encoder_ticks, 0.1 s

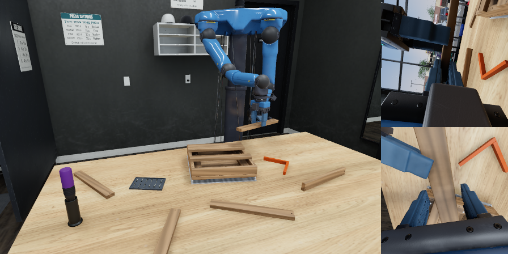R joints -36 46 44 0 -90 81, 564 140 967, -1 0 -100, 70 71 0, 58. L joints -24 -15 85 -117 -39 33, 510 164 954, 98 18 0, 0 0 -100, 15. Torso joints 794. Base. Camera 1814 15 1317, -93 -20 -30, -20 98 -1
1636,2566,2550,2052,1027,2968,58,1780,1883,3012,719,1607,2421,15,794,0,0,2048

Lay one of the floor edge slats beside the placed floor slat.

1637,2566,2550,2052,1026,2968,18,1780,1883,3011,718,1606,2423,0,794,0,0,2048
